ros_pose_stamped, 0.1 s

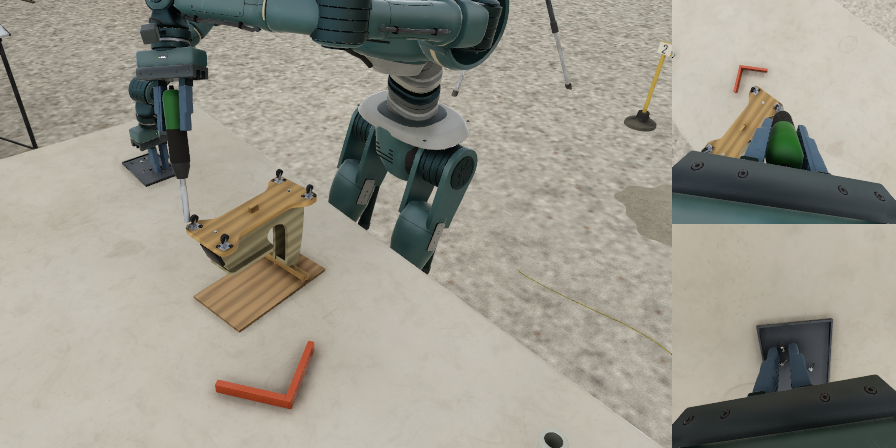R 465 -385 20, 0 0 -100, 99 17 0, 15. L 573 54 350, 29 40 -87, 58 -80 -17, 34. Base. Camera 899 927 800, -49 -64 -60, -79 61 0
right_pose: {position: {x: 0.4650, y: -0.3853, z: 0.0204}, orientation: {x: 0.645, y: 0.764, z: 0.003, w: 0.000}}
right_gripper: {position: 0.0148}
left_pose: {position: {x: 0.5730, y: 0.0540, z: 0.3501}, orientation: {x: -0.926, y: -0.279, z: -0.203, w: 0.153}}
left_gripper: {position: 0.0336}
base: {forward: 0.0000, left: 0.0000, turn_left: 0.000}

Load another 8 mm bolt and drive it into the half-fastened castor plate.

right_pose: {position: {x: 0.4639, y: -0.3858, z: 0.0149}, orientation: {x: 0.644, y: 0.765, z: 0.005, w: 0.002}}
left_pose: {position: {x: 0.5727, y: 0.0538, z: 0.3513}, orientation: {x: -0.926, y: -0.279, z: -0.204, w: 0.154}}
left_gripper: {position: 0.0000}
base: {forward: 0.0000, left: 0.0002, turn_left: 0.000}
